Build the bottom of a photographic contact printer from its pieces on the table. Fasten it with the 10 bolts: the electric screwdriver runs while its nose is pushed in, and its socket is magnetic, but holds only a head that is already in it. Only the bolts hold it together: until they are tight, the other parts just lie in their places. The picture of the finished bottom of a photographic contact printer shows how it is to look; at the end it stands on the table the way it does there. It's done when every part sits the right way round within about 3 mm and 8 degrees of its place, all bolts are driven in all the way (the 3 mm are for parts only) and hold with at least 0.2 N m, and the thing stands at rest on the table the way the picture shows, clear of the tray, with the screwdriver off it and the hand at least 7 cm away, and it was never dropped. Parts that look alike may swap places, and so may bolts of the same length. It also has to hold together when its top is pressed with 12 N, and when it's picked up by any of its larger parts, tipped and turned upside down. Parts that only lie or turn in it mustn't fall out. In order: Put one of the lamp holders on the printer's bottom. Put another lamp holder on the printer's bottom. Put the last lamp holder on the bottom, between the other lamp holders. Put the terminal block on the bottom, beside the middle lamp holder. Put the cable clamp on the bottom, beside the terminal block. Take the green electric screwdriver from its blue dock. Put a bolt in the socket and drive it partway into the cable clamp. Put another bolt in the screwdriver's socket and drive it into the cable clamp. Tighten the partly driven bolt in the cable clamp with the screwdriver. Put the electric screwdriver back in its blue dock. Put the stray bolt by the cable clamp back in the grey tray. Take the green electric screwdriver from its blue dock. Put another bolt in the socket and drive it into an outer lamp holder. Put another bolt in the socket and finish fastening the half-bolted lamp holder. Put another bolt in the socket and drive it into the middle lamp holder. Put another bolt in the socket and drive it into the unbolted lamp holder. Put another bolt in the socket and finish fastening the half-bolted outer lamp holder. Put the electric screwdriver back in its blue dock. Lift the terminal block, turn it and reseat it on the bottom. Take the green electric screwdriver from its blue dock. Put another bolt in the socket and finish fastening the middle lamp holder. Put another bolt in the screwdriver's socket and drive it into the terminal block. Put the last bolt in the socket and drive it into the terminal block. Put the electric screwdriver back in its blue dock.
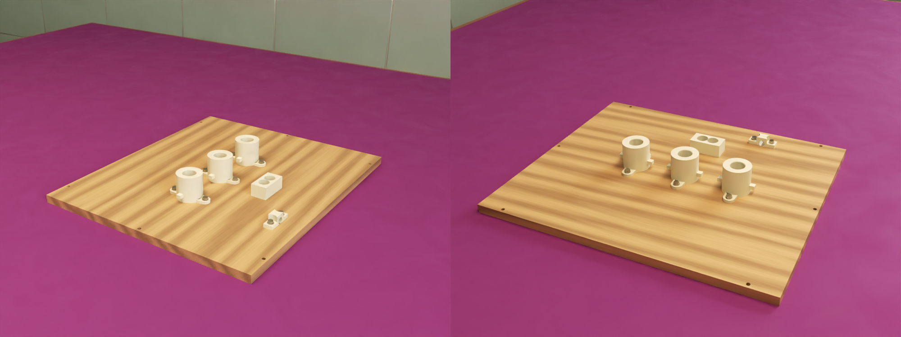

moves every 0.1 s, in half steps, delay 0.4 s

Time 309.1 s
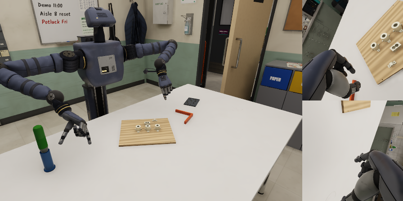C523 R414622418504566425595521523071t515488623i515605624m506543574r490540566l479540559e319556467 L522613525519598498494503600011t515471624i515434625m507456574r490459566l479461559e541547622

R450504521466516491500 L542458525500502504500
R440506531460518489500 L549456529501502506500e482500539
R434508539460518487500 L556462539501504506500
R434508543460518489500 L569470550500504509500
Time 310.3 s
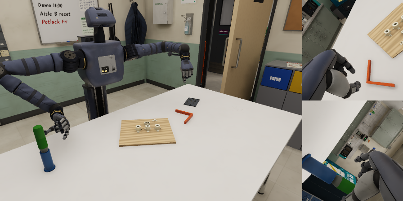C523 R384623432485508401599504485071t515488623i515605624m506543574r490540566l479540559e315557471 L558594550504600496502504600011t515471624i515434625m507456574r490459566l479461559e529553648

L557554558500504509500
L550570557501504506500
L546580555501504506500
L542584550501504506500
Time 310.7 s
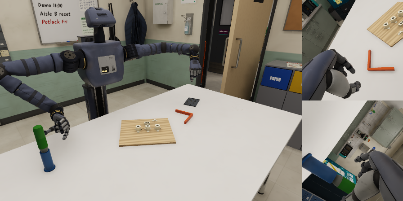C523 R384623432484507402599504484071t515488623i515605624m506543574r490540566l479540559e316557470 L573598563496600495506505600011t515471624i515434625m507456574r490459566l479461559e528554649

L543584548501504506500
L543584548501504506500
L540578547498504505500
L534566543500504504500
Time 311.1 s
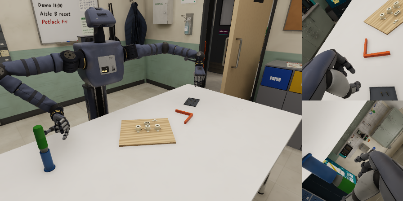C523 R384623432484507402599504484071t515488623i515605624m506543574r490540566l479540559e316557470 L583613575490599495508506600011t515471624i515434625m507456574r490459566l479461559e530555646

L526552534499502503500e518538457
L518538522501502502500
L509524513501500502500
L505510504
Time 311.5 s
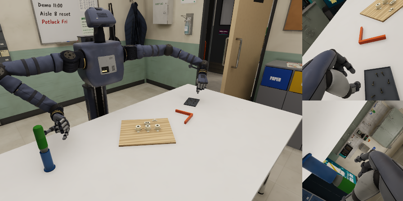C523 R384624432484507402599504484071t515488623i515605624m506543574r490540566l479540559e316557470 L592630585484599495511507599011t515471624i515434625m507456574r490459566l479461559e535557637

hold
hold
L500498500
hold
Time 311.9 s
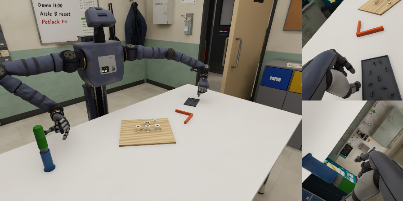C523 R384624432484507402599505484071t515488623i515605624m506543574r490540566l479540559e316557470 L595637590482598495512507599011t515471624i515434625m507456574r490459566l479461559e538564629

Ri501500500m500500501
Ri502501500m499501514r500499506l500499502
Ri504501500m498512534r499500526l501497517
Ri505500501m498542546r498526550l498512541
Rm499555534r497563546l493547544
Rm500546515r498564525l492565522
